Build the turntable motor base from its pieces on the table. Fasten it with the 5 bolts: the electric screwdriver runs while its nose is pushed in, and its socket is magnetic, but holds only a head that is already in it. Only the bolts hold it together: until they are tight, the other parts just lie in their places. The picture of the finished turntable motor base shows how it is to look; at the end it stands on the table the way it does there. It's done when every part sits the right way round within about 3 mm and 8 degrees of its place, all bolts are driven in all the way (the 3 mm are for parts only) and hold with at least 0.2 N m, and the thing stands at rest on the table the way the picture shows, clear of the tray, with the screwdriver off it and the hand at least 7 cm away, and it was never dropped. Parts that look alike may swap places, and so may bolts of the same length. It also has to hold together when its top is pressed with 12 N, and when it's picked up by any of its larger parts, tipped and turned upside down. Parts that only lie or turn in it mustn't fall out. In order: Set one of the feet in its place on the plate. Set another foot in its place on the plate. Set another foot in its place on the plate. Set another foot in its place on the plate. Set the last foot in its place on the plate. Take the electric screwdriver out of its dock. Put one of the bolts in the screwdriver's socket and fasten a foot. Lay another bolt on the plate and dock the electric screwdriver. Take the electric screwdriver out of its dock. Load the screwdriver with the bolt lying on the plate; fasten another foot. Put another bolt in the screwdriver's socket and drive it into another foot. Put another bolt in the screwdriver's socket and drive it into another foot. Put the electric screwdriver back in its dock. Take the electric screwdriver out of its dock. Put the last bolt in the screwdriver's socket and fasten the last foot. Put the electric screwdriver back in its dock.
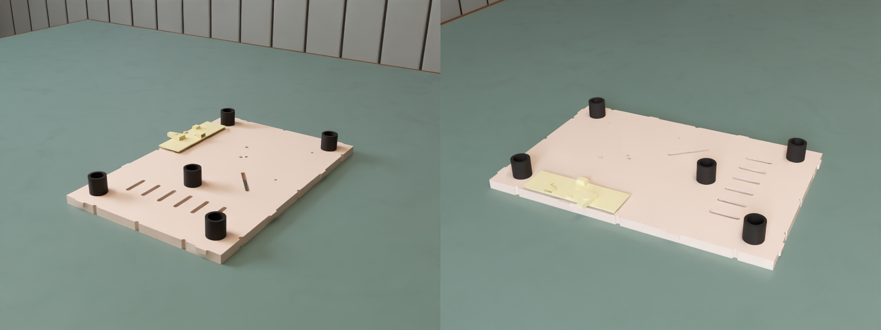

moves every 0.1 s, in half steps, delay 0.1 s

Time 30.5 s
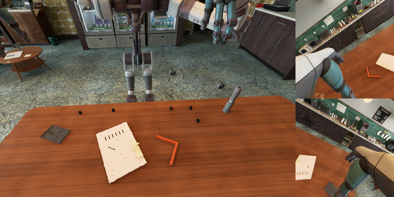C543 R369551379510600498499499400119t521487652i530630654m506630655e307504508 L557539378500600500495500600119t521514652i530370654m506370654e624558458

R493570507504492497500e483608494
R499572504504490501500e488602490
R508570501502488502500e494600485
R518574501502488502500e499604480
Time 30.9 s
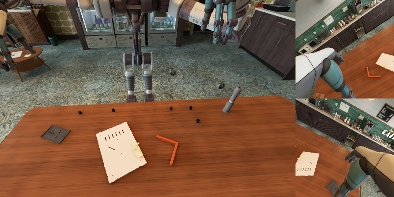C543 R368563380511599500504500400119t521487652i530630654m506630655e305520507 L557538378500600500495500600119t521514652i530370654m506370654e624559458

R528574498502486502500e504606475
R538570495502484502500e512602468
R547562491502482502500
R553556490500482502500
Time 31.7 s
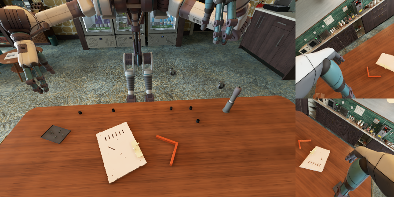C543 R384588378509600504526502403119t521487652i530630654m506630655e310559494 L557538378500600500495500600119t521514652i530370654m506370654e624558458

R569532488499482504500
R571526488498482502500
R569524490498482502500
R566518492496484503500
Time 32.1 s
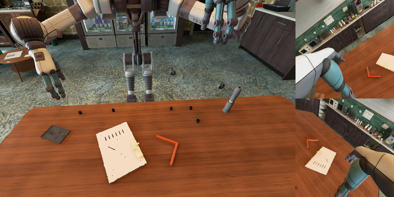C543 R399595375506600504539502408119t521487652i530630654m506630654e317571484 L557538378500600500495500600119t521514652i530370654m506370654e624558458

R562514493496484503500
R558510494496486503500e533538463
R554508494496486503500
R548508497496488503500
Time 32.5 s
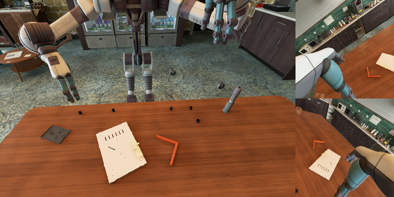C543 R411598373503600502549500413119t521487652i530630654m506630654e324579475 L557538378500600500495500600119t521514652i530370654m506370654e624558458

R542504496496490503500
R534502497498492502500
R526504498498494500500
R518500497498496500500
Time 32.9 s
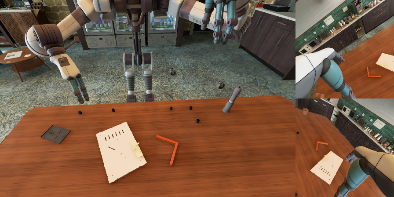C543 R420600372501600501555500417119t521487652i530630654m506630654e329584469 L557538378500600500495500600119t521514652i530370654m506370654e624558458

hold
R504500501
hold
hold
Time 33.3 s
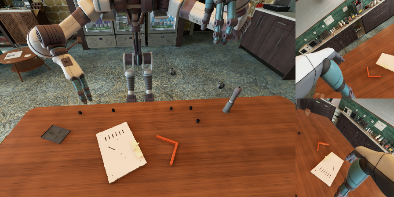C543 R422600372501600500557500418119t521487652i530630654m506630654e330585468 L557539378500600500495500600119t521514652i530370654m506370654e624558458

R500500500
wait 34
Li499500500m500503500
Li497500500m500524497
Li494500500m501558479
Li493500499m502567450
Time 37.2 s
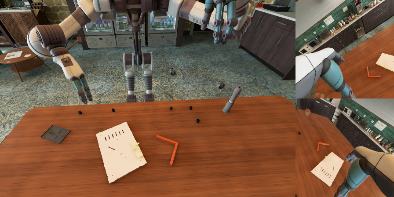C543 R422600372501600500557499418119t521487652i530630654m506630654e330585468 L557538378500600500495500600115t521514652i528371653m506386653e624558458

Lm502547445
Lm502518462
hold
Lm500501495
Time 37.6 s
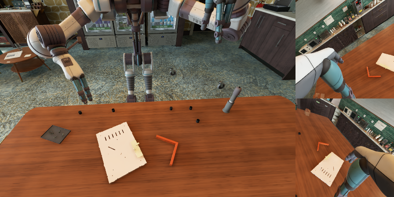C543 R423600372501600500557499418119t521487652i530630654m506630655e330585468 L557538378500600500495500600084t521514652i522374654m508445598e624558458

Lm500500498
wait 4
Lt500499500i499501500
L499512504500502502500t500496501i499505500e510496515
L499528508501504506500t500493501i500507500e526492537
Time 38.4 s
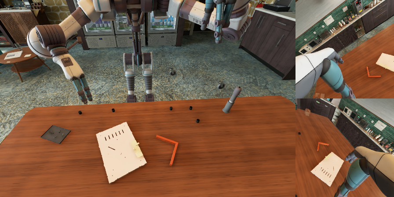C543 R422600372501600500557499418119t521487652i530630654m506630654e330585468 L557538378500600500495500600082t521513652i522376654m508446593e624558458

L498554514501506510500t500491501i500507499e535506558
L499578520502508514500t500490501i500506499
L500596526503510518500t500490500i500507499
L500602526505510520500t500489500i500508500
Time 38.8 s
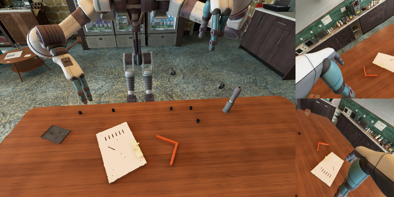C543 R422600372501600500557499418119t521487652i530630654m506630654e330585468 L556548381495600502499498600067t522503653i521386655m508446593e630560468

L500602526505510521500t500489500i500510496
L498604529505512521500t500491498i501510490
L498602529503512520500t500490493i502510486
L496602531503510520500t502489486i503509485
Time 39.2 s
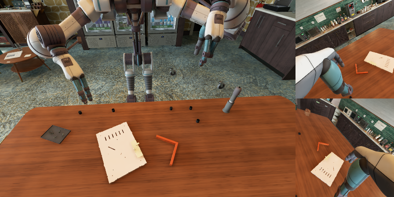C543 R423600372501600500557499418119t521487652i530630654m506630654e330585468 L555569386481598506507495600047t522490653i522399650m508446593e636568485

L496604529503510520500t502490482i502509490
L496606527503512520500t502492487i501504495
L498606527503512520500i500503499
L496606529505510520500t500496498i500501500
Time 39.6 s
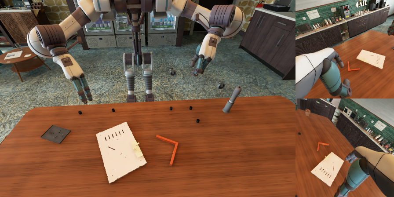C543 R423600372501600500557499418119t521487652i530630654m506630654e330585468 L554592393468594511517494598027t524476634i525410635m508446593e640571505

L498604529505510520500
L496604527503510520500
L496606527503510520500t500500499e488538544
L496606527503510520500t500499500
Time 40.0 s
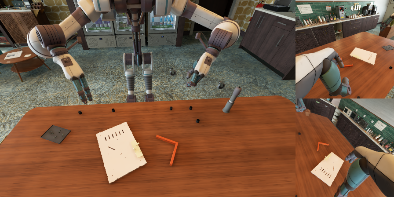C543 R422600372501600500557499418119t521487652i530630654m506630655e330585468 L553610398458589516524494597024t524473633i525411635m508446593e641573513

L496608527505512520500
L496608527505512520500
L494608527505510520500
L496606527503510518500
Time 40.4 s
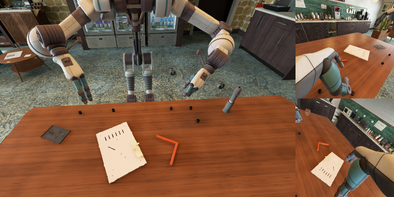C543 R422600372501600500557499418119t521487652i530630654m506630654e330585468 L551632404447582522532495594023t524472633i525411635m508446593e637584520

L496606527503512518500
L496604527505512518500
L494604527505510518500
L492602525505510518500
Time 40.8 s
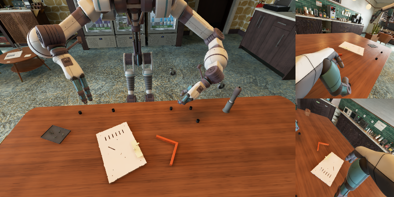C543 R423600372501600500557499418119t521487652i530630654m506630654e330585468 L550653410439574529540498591023t524472633i525411635m508446593e629597524

L493594519502508514500
L496578513501506508500
L499556506
L500538502
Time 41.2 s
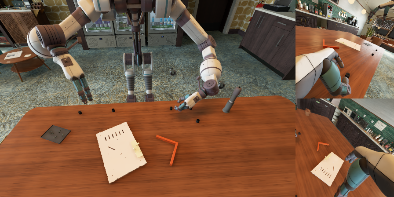C543 R423600372501600500557499418119t521487652i530630654m506630654e330585468 L549673414434567534546500589023t524472633i525411635m508446593e619610525

L500520500
hold
hold
hold
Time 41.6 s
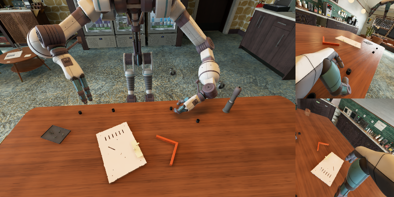C543 R423600372501600500557499418119t521487652i530630654m506630655e330585468 L549676415434567534546500589023t524472633i525411635m508446593e618611525

hold
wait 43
L492500499
L480498499
L467498499
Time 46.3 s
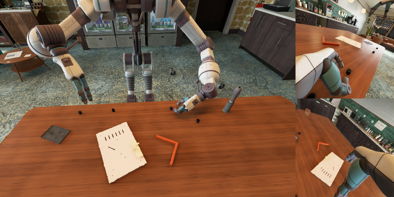C543 R423600372501600500557499418119t521487652i530630654m506630654e330585468 L548676415434567534546500589023t524472633i525411635m508446593e618611525

L460500500500498500500
L464508501
L476520503
L488524504
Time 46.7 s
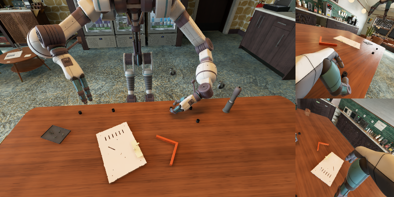C543 R422600372501600500557499418119t521487652i530630654m506630654e330585468 L541677415434567534545500589023t524472633i525411635m508446593e615614525

L494522503
L498514500
hold
hold
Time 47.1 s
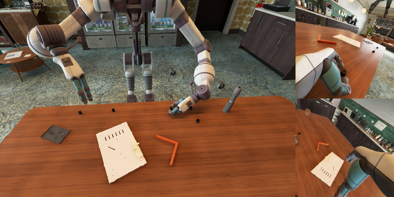C543 R423600372501600500557499418119t521487652i530630654m506630654e330585468 L540681415434567533545500589023t524472633i525411635m508446593e614616525

L500500500
Lt500496500i500504500
Lt500495500i501505500
Li501505500
Li501505500
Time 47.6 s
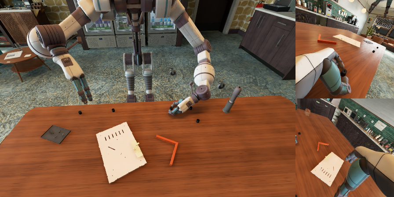C543 R423600372501600500557499418119t521487652i530630654m506630654e330585468 L539681415434567533545500589019t524469633i525414635m508446593e614616525

Li500505500
Lt500498500i500505500
Lt500497500i500505500
Lt500496500i501505500
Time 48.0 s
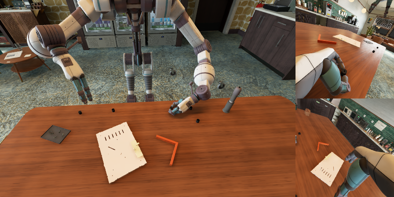C543 R422600372501600500557499418119t521487652i530630654m506630654e330585468 L539681415434567533545500589013t524467633i526420635m508446593e614616525

Lt500496500i501505500
Lt500497500i501505500
Lt500500499i500501500
Lt500500499i500501499
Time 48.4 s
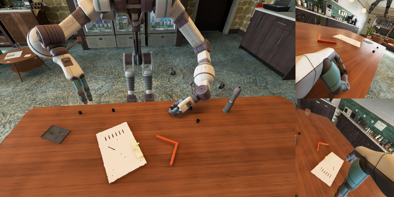C543 R422600372501600500557499418119t521487652i530630654m506630654e330585468 L539681415434567533545500589007t524463634i527426636m509446593e614616525

Lt500498498i500503498m500500496
Lt501495498i501505497
Lm500500496
Lt501494498i501505498m500500496
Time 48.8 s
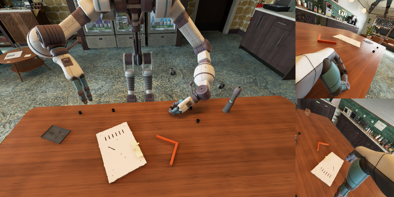C543 R423600372501600500557499418119t521487652i530630654m506630654e330585468 L540681415434567533545500589006t524463633i527427635m509446589e614616525

Lm500500496
Lt500495499m500500496
Lm500500496
Li501506498m500500496
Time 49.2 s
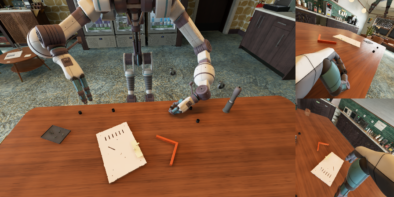C543 R423600372501600500557499418119t521487652i530630654m506630654e330585468 L540681415434567533545500589005t524462633i527427635m509445584e614616525

Lm500500496
Lm500500497
Lm500499498
Lm500499498
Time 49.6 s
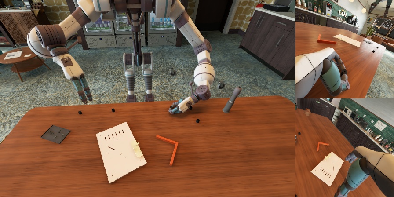C543 R423600372501600500557499418119t521487652i530630654m506630654e330585468 L540681415434567533545500589005t524462633i527427635m509445580e614616525

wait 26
Lt501495499
hold
hold
Lt501495498
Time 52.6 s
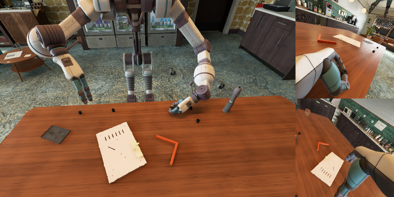C543 R423600372501600500557499418119t521487652i530630654m506630654e330585468 L539681415434567533545500589006t524462633i527427635m509444578e614616525

hold
hold
hold
hold
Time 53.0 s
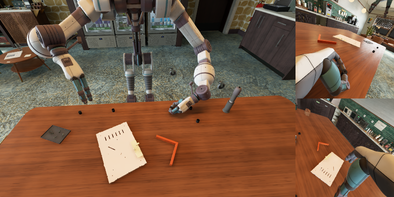C543 R423600372501600500557499418119t521487652i530630654m506630654e330585468 L539681415434567533545500589006t525462633i527427635m509444578e614616525

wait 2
L500486500
L498470498
L498442498
L496424499
L482418484497500492500
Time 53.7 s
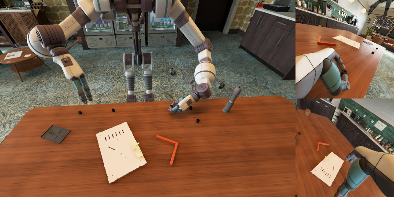C543 R423600372501600500557499418119t521487652i530630654m506630654e330585468 L539673415434567533545500589006t525462633i527427635m509444578e618611525

L459430468491500481500
L438454450488500473500
L429478442485500470500
L424496438483500468500
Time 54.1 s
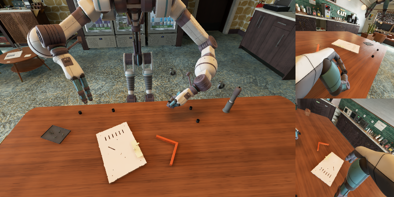C543 R423600372501600500557499418119t521487652i530630654m506630654e330585468 L533662409442576530545499589006t525462633i527427635m509444578e620608519

L422500439481500466500
L423502441481500464500
L421502441483500464500
L420500439483500464500
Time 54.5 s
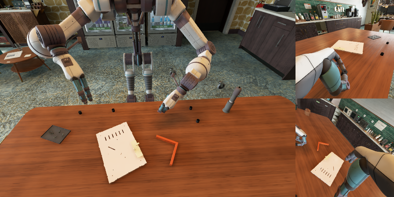C543 R423600372501600500557500418119t521487652i530630654m506630654e330585468 L516663395464591519545499589006t525462633i527427635m509444578e610616501

L418500437481500464500
L420500439481500464500
L421502441481500464500
L421502441483500464500
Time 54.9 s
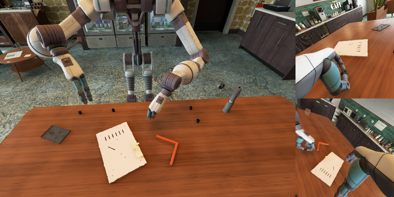C543 R422600372501600500557500418119t521487652i530630654m506630654e330585468 L501663382486599507545500589006t525462633i527427635m509444578e593623485

L419506441483500464500
L419506441483500464500
L421506443483500464500
L421504441481500464500i501505497
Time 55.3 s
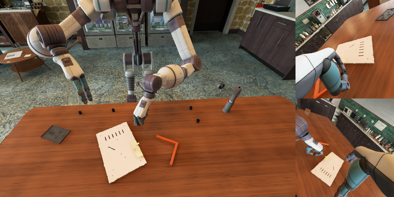C543 R423600372501600500557500418119t521487652i530630654m506630654e330585468 L486664370510599496545499589006t525462633i527427635m509444578e574627470

L421506441481500464500
R500500500 L421508441483500466500
L421510441483500466500
L421510441483502464500e398480436
